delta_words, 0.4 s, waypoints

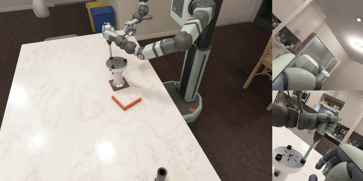R -44 583 1086, -11 84 -53, -79 -40 -46, 6, tips 14 26 90, 15 53 92, 5 36 62, -8 34 55. L -174 477 1015, -33 -22 92, 90 22 38, 0, tips 31 -51 87, 17 -31 66, 5 -27 63, -7 -23 59. Base. Camera 1613, 0 70 71, 100 1 0

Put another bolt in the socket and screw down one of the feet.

R right 0 close 1t500500500i500499500m500500500r500500500 L down 7 tipaway 0t498489494i500494477m500490479r499489481
